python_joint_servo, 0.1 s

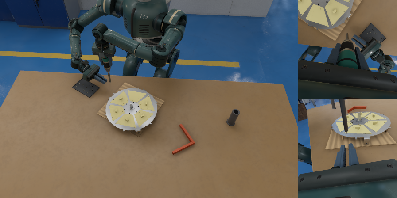R joints 40 46 -62 98 -51 49 -89, 407 -40 73, -8 95 -30, 99 11 9, 9. L joints 100 17 -82 97 -79 99 107, 408 9 249, 0 0 -100, 42 -91 0, 36. Torso joints 336. Base. Camera 1065 728 1173, -50 -34 -80, -56 83 0
right.servo_j([0.695, 0.797, -1.088, 1.705, -0.889, 0.862, -1.560])
right.gripper.move(0.009)
left.servo_j([1.741, 0.293, -1.432, 1.699, -1.379, 1.733, 1.869])
left.gripper.move(0.036)
torso.move(0.336)
base.move(0.000, 0.000, 0.000)

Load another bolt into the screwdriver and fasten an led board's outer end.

right.servo_j([0.787, 0.832, -1.139, 1.733, -1.032, 0.878, -1.641])
left.servo_j([1.738, 0.423, -1.420, 1.756, -1.373, 1.756, 1.799])
left.gripper.move(0.022)
base.move(0.000, 0.000, 0.001)
